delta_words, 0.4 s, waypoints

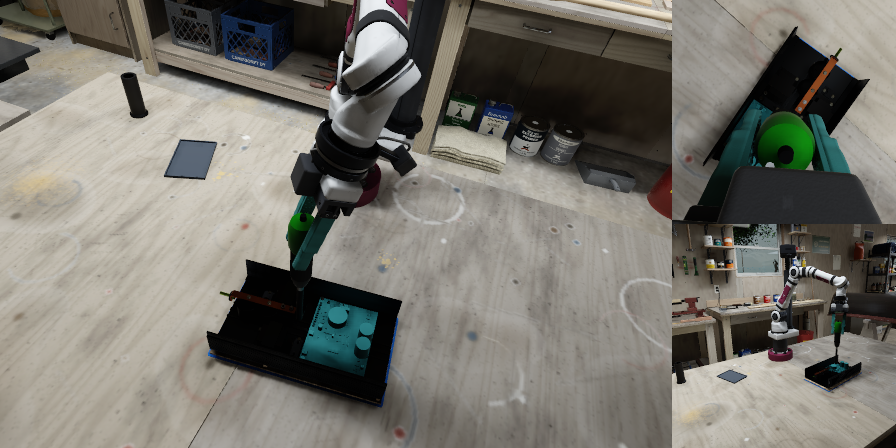R -14 412 353, -30 95 -7, -25 -1 97, 37. Camera 1432, 6 72 69, 100 -8 0

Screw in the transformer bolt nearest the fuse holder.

R right 40 down 4 near 33 tipaway 0 close 17
